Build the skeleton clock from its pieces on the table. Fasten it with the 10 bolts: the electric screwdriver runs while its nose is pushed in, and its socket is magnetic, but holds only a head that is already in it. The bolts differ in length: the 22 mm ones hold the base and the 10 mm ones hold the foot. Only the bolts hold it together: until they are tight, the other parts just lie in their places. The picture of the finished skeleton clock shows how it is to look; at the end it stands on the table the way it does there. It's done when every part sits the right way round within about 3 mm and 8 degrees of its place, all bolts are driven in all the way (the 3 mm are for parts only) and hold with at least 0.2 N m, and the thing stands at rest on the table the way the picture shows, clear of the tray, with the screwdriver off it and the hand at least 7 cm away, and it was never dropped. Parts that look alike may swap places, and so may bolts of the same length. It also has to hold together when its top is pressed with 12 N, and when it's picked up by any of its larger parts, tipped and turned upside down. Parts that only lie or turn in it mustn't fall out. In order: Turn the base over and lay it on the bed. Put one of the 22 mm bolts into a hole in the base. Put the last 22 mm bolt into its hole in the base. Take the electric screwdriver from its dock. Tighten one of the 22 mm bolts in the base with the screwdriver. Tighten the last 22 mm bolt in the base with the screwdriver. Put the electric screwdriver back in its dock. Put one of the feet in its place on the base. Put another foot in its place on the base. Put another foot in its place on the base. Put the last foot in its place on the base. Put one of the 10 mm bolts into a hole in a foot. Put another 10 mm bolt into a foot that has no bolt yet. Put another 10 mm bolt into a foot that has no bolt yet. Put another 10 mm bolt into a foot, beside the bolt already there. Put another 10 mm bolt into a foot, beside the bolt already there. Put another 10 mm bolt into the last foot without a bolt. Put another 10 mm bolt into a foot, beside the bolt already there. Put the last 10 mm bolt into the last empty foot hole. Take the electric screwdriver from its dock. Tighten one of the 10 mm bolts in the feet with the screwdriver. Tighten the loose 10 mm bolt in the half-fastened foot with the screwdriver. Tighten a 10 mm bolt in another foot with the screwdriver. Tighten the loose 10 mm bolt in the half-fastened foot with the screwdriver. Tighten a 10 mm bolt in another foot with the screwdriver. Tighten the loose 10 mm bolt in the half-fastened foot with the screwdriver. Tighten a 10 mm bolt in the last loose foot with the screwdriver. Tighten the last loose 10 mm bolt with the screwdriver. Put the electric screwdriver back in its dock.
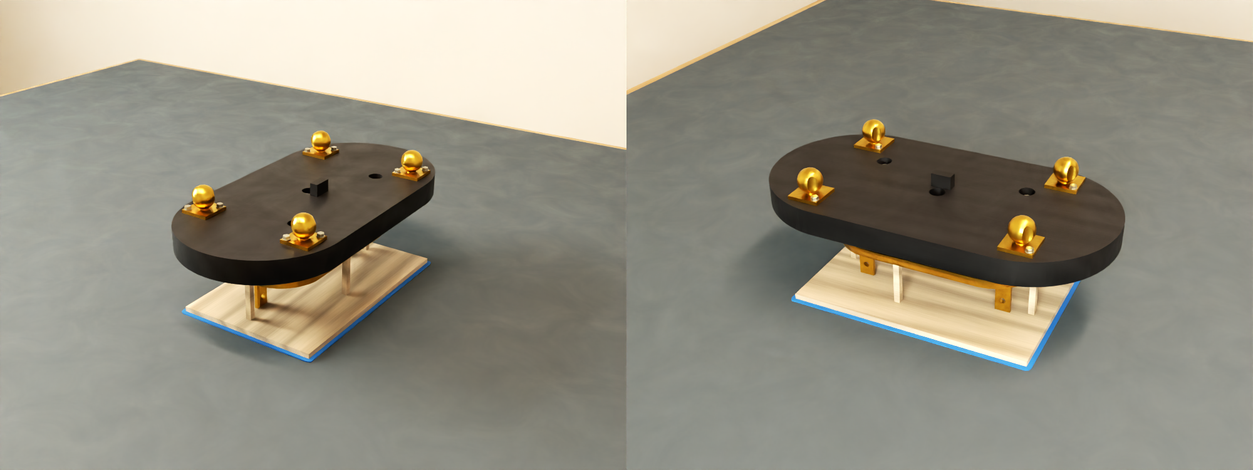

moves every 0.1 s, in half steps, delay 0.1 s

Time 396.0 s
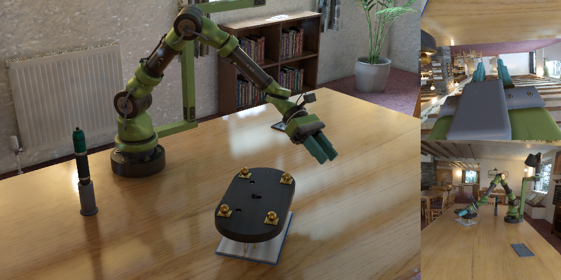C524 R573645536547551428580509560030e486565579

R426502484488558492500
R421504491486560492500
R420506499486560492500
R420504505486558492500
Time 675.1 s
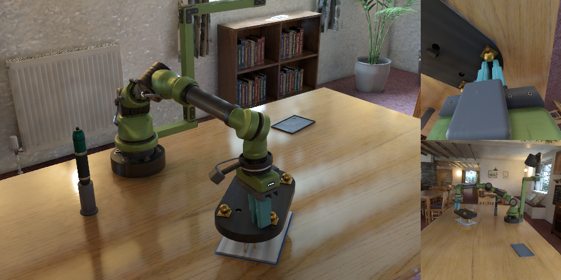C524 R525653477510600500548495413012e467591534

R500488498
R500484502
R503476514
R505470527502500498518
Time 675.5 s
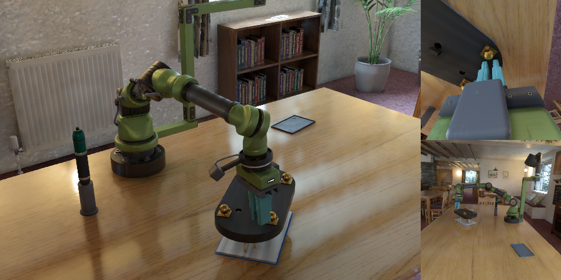C524 R525650477510600500548495413012e468590535

R508468543501502496500
R513464559503502495500
R518462574505502495500
R525460587505502493500
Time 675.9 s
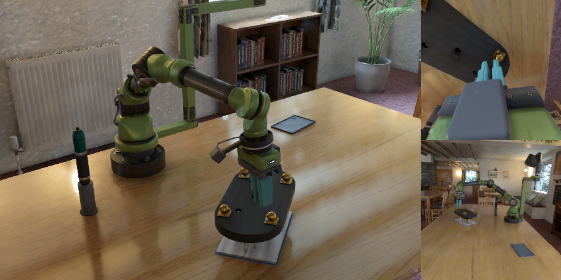C524 R527643486512599501547495412015e464581539

R524462595505504493500
R525466597505504493500
R525472599504502491500
R526474601506502491500
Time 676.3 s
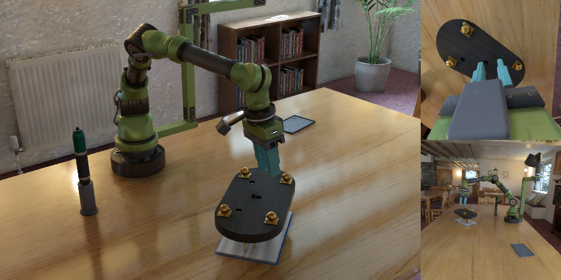C524 R533635506518598504545495411030e459569548

R526478603507504493500e483466540
R527482601505504493500
R527488599504502491500
R526492601506502491500
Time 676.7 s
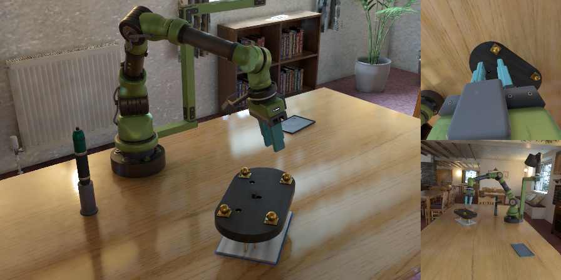C524 R538630529524597507542495410030e455561558

R526496603507504493500
R526500603505504493500
R526500601504502491500
R526500601504502491500
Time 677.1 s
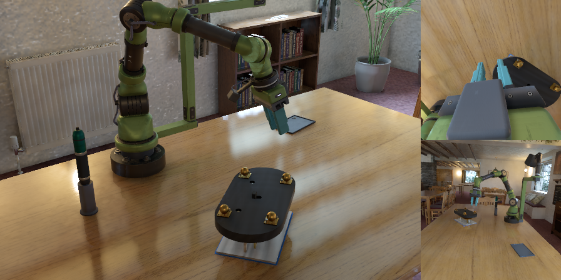C524 R544630552531595509540496408030e454555567

R525506599504504491500
R525510597504504491500
R525512599504502491500
R527512601504502491500
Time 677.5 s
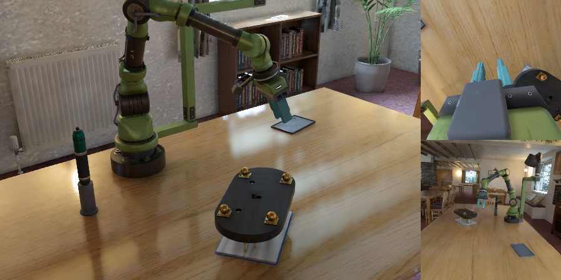C524 R550631574538592511537496407030e455552575

R527514601504504491500
R528516603504504491500
R527514601504502491500
R527514599504502491500
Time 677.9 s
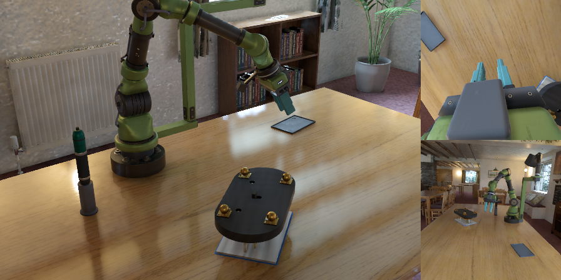C524 R556634596544589513535497406030e460552581

R527518599504504491500
R527522601504504491500
R527524599504504491500
R525526597504502491500
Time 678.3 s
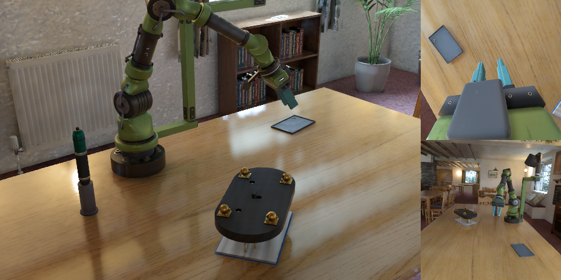C524 R562638618550585515533497406030e468553587

R523530597504502491500
R525534597504504491500
R524538595504504491500e544524561
R524538593502504491500e545530554
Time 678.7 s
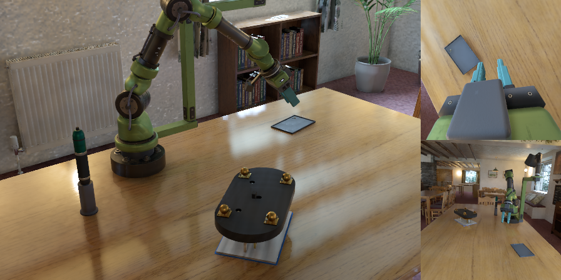C524 R567645640556581517531499405030e478557598

R523540589502504491500e546536550
R521544588504504491500e552544539
R521548588504504491500e562554527
R521550586502504491500e569568519
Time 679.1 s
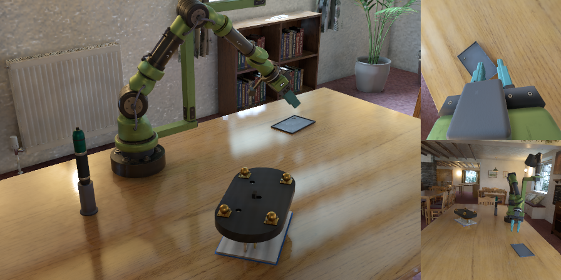C524 R572654661561577518529499404030e488565609

R522550583502504491500e570578515
R523550577504502491500e566586514
R522542561503502493500e553580510
R519532545503502495500e540570507
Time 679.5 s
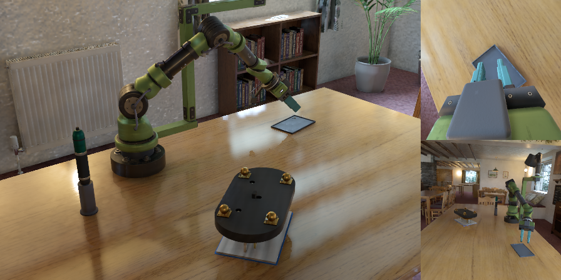C524 R576665680566573518527500404030e503581614

R512522530e527552503
R507514517502502498500e516534501
R503506507
R502500502
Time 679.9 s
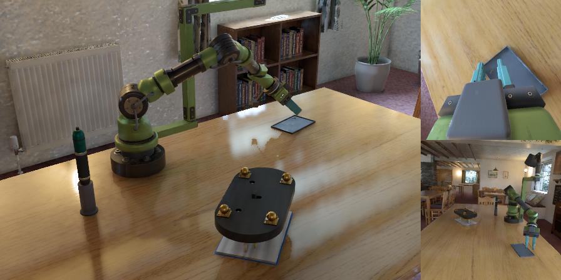C524 R579670687568571518526500403030e510593615

hold
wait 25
R500500500500500500481
hold
hold
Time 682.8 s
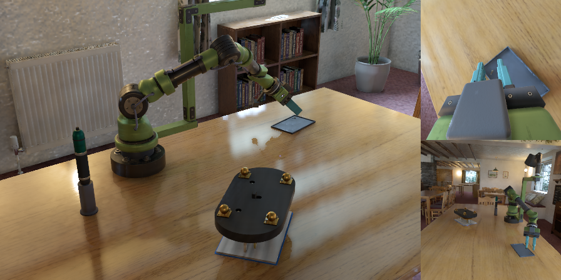C524 R579670688568571518526501403030e510593615

hold
hold
hold
R500504500
R500508502500498500500e507512495
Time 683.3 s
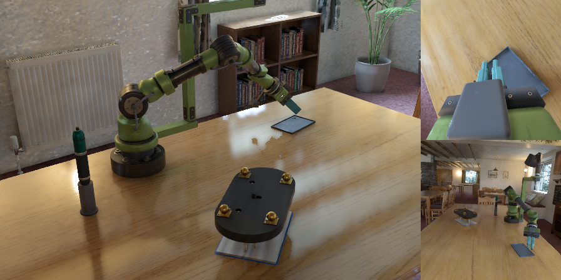C524 R579670688568571518526501403011e510593615

R502514502500496500500
R504518499500494498500e512520488
R500518500500494498500
R500516500e508518490
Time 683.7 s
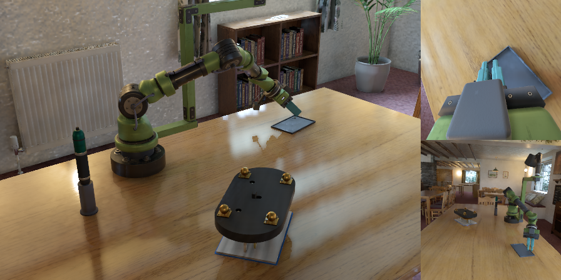C524 R580673688568571520528500404011e512597613

R502512500
R502506500e506516491
hold
R500502500
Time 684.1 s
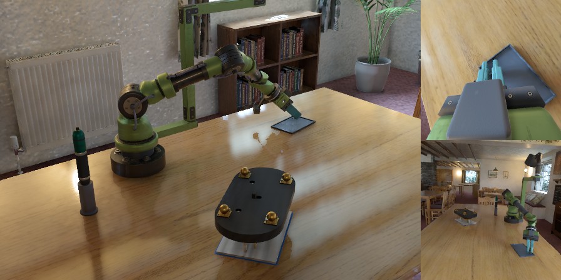C524 R580676688568570521529500404011e513600612

hold
R500500500500500500489
hold
hold
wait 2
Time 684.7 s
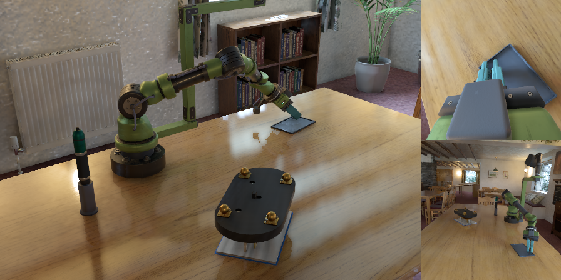C524 R580676688568570521529500404008e514601611

hold
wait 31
R500498500
R502494498e504506489
R501488496
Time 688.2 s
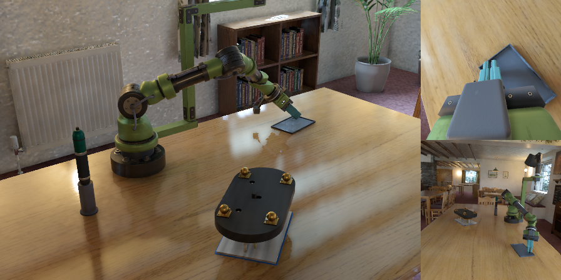C524 R580676688568570521529500404005e513601611

R502484491498500502500e501500485
R508478478492500502500
R514474459488502502500
R519470441485502505500
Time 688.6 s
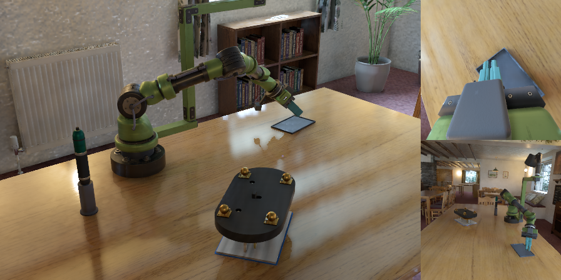C524 R581672685567571519529498404005e514600608

R522468424479502508500
R524466412475502509500
R521468406476502511500
R518472401474500513500
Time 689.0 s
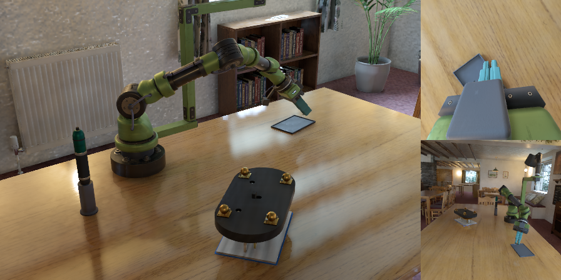C524 R586664666563577505528483406005e511593603

R515476397474500515500
R511478396477500517500
R507478397477498519500
R503478398477496521500
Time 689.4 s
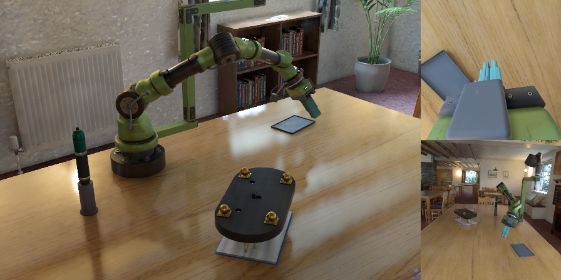C524 R589659644554584490531469410005e508587596

R496480397480496522500e489490465
R489482398483496526500
R483486401485494527500
R479488402487492529500
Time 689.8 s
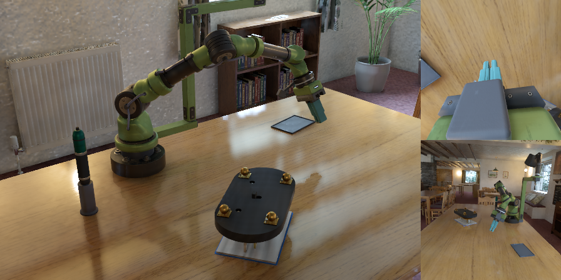C524 R588655621539590479540463416005e506584588

R475486401492492530500
R469486402496490531500
R461486404498488533500e484496458
R453488405502486532500
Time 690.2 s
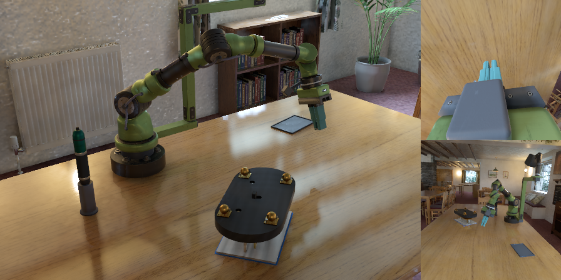C524 R581652599519595476554470422005e502581581

R448490408506484533500
R447490413512482532500
R445490417520482531500
R440490420526480530500e473506444
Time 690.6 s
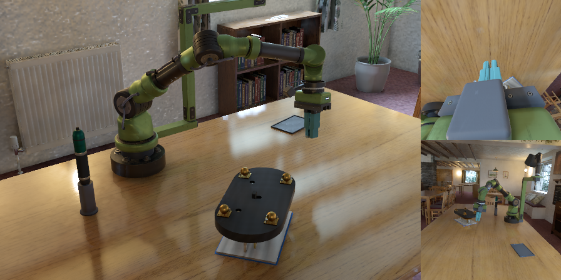C524 R570650579498599484568490428005e497580571

R435490425533476524500
R434488431538474519500
R437488439543474512500
R442488444547472503500
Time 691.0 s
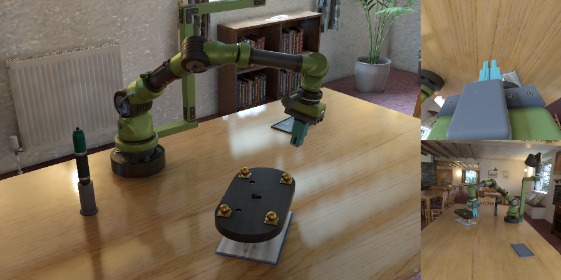C524 R556647563482598508580519443005e490581558

R447488449548472495500
R454492452548476487500
R459494457549478480500
R463498458546478473500e446536441
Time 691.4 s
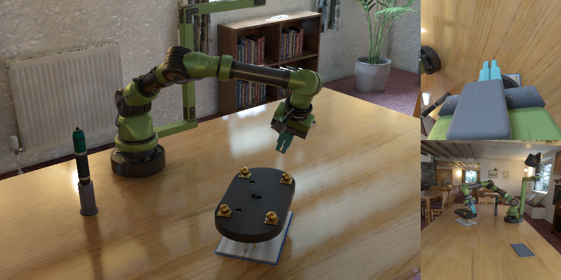C524 R544645551483590539590531469005e480584546

R468502461540480466500
R473506464536484465500
R478510470530488466500
R485516474521490472500e461544465
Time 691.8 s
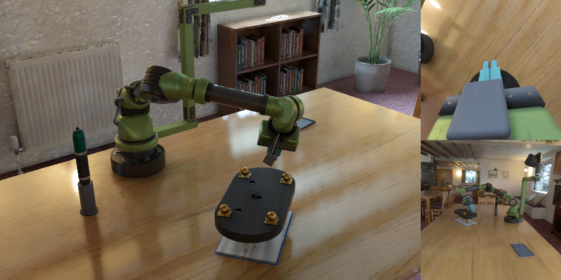C524 R538646543497577563599513489005e468592534

R490518481514494479500
R496520489510496486500
R499518494505498493500
R499514496
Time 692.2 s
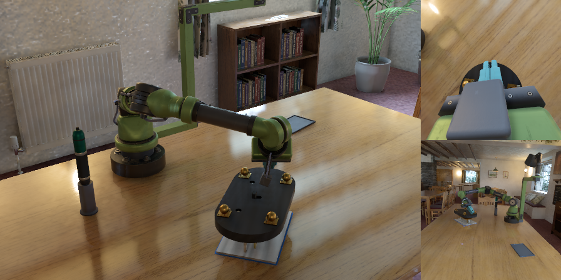C524 R536650540504570571600499495005e462600528

R500510498
R500506500
R500504500500500500514
R500502500500500500508
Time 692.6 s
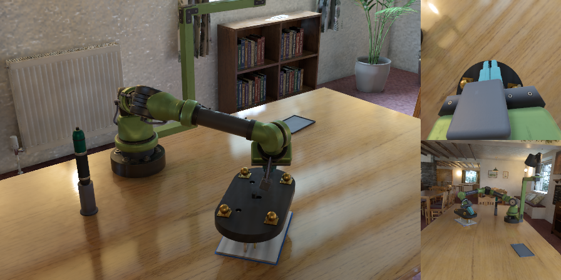C524 R536652540505570571600499494005e462601528

hold
hold
hold
hold
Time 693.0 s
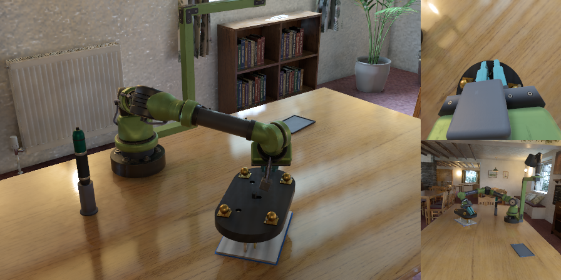C524 R536652539504570571600499494014e462601528

hold
hold
hold
hold
hold
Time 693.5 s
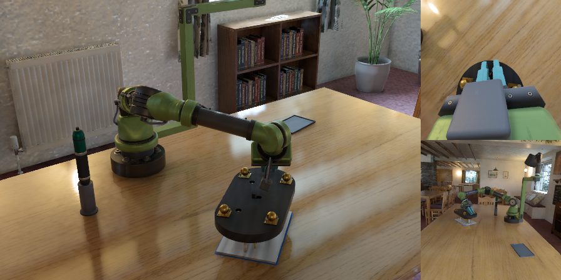C524 R536652539504570571600499494013e462601528

hold
hold
hold
hold
hold
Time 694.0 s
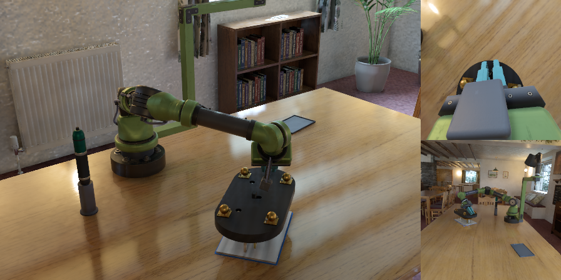C524 R536652539504570571600499494013e462601528

R500498500
R498496500496500501500
R498492500492502500500
R500492498484506501517
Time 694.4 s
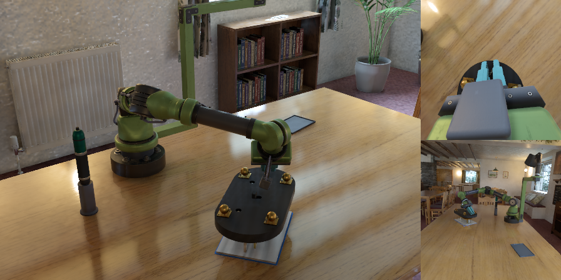C524 R536651540504572569600499494013e461600528

R500492498476508503500
R500492498464510505500
R500494498454514507500
R499496496449516508500
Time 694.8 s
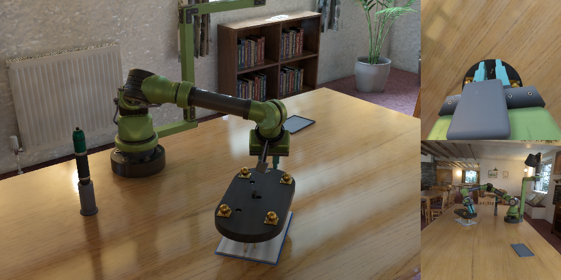C524 R536649539507585551599500487030e458592530

R499496496445516511500e498434541
R499496496445516513500
R499496496446516514500
R497498496444516517500
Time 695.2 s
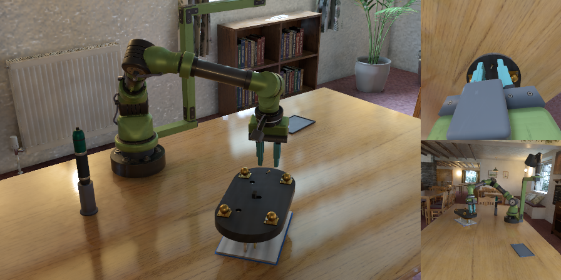C524 R535648538503599512597500475030e457578539

R499498496444516517500
R499496496447516518500
R497496496447516522500
R497498496448516524500
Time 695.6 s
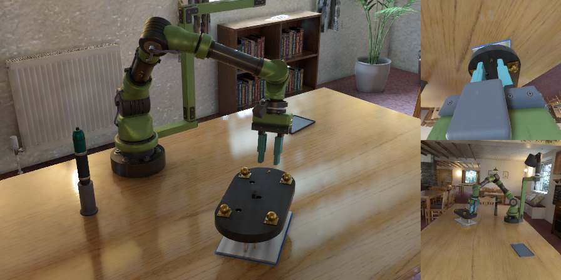C524 R535648537489595472593500464030e466568553

R499498496450516524500e571512541
R499498496450516526500
R497498496450516528500
R498498498450516528500
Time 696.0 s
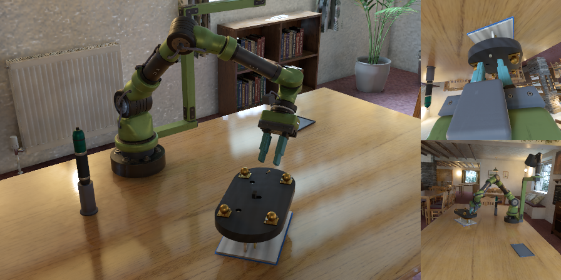C524 R535647537467574441588501452030e482570563

R500498498453516529500
R500498498459514528500
R498498498468512523500
R500498498477508517500
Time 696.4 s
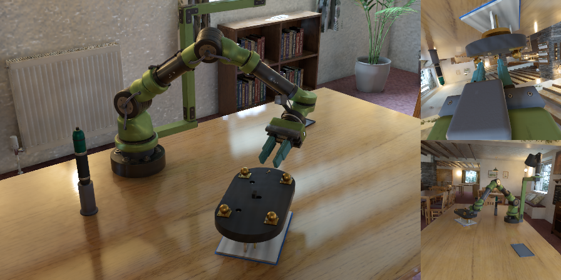C524 R535647536447542426581500442030e499579575

R500500498484504511500
R500500500489502508500
hold
hold
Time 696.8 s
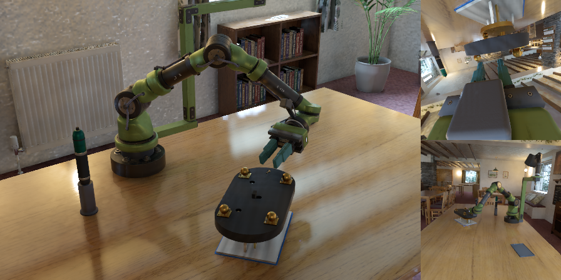C524 R535646536442529424579500439030e504584580

hold
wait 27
R500502500500502500500
R500506498500504500500
R500510498500506500500
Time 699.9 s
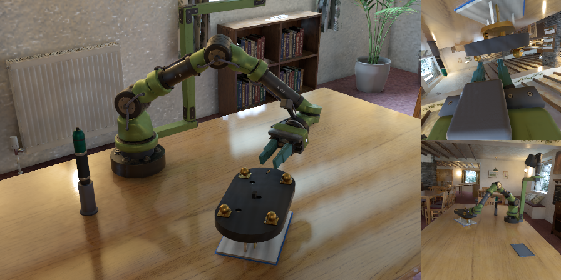C524 R535647536441529425579500438030e505585580

R500512500500508500500
R502514500500508500500
R500512500500506500500
R500510500
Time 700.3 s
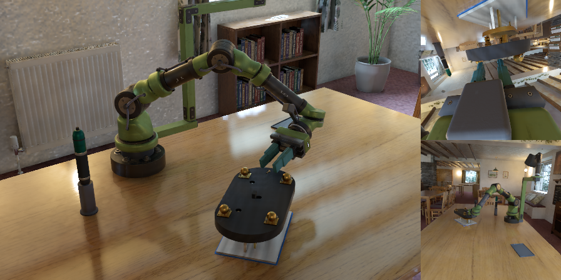C524 R535649535437529428575500434030e507588580

hold
R500504500
R500502500500500500470
hold
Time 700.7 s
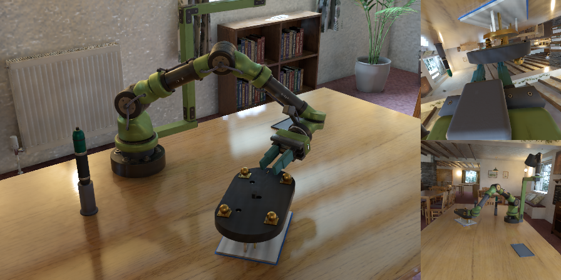C524 R535651536436529429575500434030e507589580

hold
hold
hold
hold
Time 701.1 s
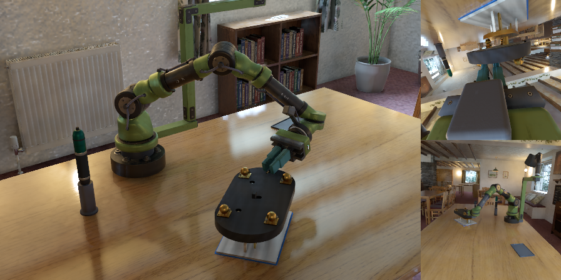C524 R535651536436529429575500433007e507589580

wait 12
R500498500
R500494500
R497490496504502497500e490490488
R492484491505502493500
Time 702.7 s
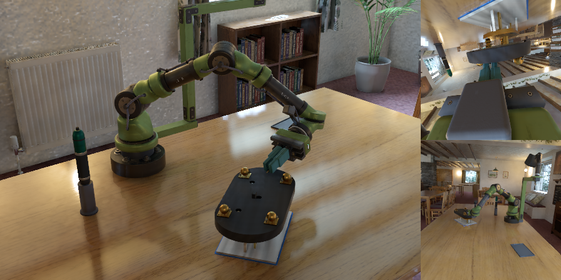C524 R535650536436529429575500434006e507589580

R484478481510504488500
R478474470517506482500
R469474453526508475500
R460476440530508468500
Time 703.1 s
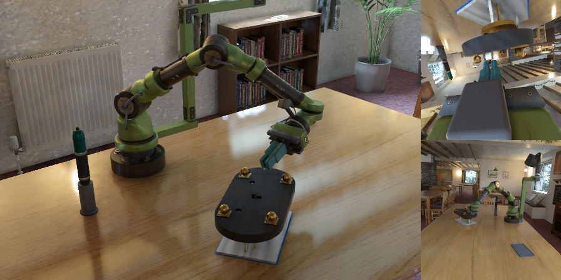C524 R531646531438541433573499431006e501582574

R455480433534510463500
R452482430535512459500e398456436
R452486428534512457500
R451492424534512457500
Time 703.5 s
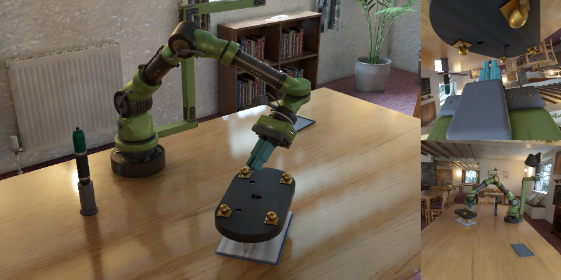C524 R522641517449571452567498426006e481571560

R451498426534512455500
R452504428532512455500
R452510430530510456500e410510454
R452514432528510456500
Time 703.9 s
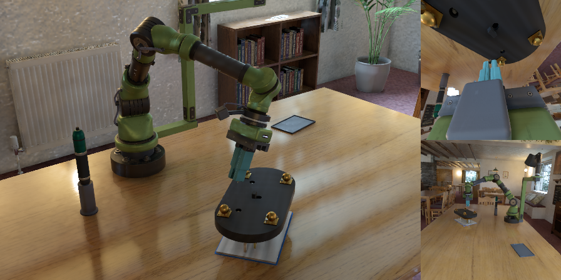C524 R511640501474594477559497419006e460567550

R460520440523510461500
R468522449518508468500
R477524464514506477500
R484526481509504484500
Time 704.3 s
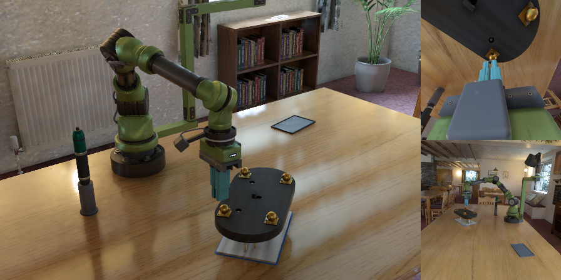C524 R502644488502600496552496415006e444573541

R492522491505502493500
R495516497
R498512498500500500500
R498510500
